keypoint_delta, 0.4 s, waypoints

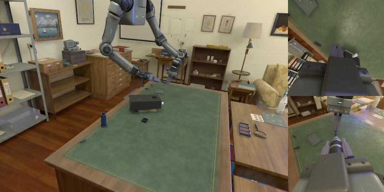R 144 514 1591, 78 37 50, 59 -16 -79, 37. L 265 560 1667, -30 95 -3, 49 13 -86, 2. Base. Camera 750, 2 40 92, 100 -5 0

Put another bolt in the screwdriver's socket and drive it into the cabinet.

R502500500505498492493501508 L498502498498499505503501497 B500500500
